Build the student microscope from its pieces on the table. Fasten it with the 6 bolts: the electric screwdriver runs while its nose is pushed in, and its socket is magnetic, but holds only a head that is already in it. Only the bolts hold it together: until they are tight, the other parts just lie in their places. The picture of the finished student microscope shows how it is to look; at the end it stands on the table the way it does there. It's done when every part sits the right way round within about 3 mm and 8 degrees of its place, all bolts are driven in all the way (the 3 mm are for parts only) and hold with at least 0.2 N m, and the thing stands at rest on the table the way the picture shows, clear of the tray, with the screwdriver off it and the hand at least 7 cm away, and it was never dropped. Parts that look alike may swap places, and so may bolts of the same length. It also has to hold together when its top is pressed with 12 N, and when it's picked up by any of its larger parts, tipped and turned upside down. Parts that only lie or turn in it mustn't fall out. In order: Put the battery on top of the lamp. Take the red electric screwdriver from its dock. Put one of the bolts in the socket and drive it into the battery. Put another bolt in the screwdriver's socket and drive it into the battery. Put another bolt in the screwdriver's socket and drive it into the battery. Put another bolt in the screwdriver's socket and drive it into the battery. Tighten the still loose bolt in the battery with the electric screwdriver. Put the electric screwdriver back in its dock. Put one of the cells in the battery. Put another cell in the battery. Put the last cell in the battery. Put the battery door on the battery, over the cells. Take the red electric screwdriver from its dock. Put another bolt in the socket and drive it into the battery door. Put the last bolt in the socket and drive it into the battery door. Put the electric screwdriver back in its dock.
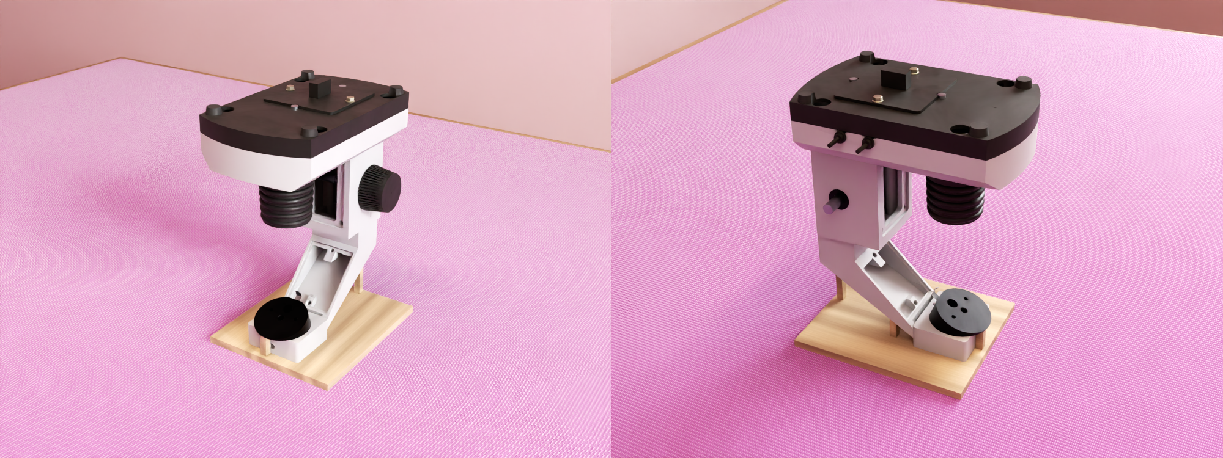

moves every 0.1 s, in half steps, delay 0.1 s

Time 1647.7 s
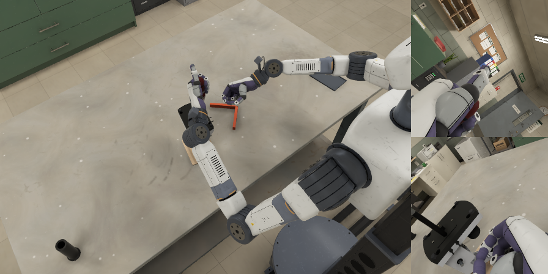C555 R511741456459539418417521551000t518541605i519553607m506544568r490542561l479540555e634716478 L496696452568482571573513433000t568406579i522461577m505465572r489467568l471456574e520750342

hold
hold
hold
hold
hold
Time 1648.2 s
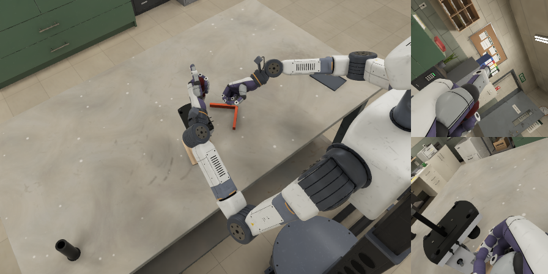C555 R511741456459539418417521551000t518541605i519553607m506544568r490542561l479540555e634716478 L497696453568482571573513433000t568406579i522461577m505465572r489467568l471456574e520750342

hold
hold
hold
hold
hold
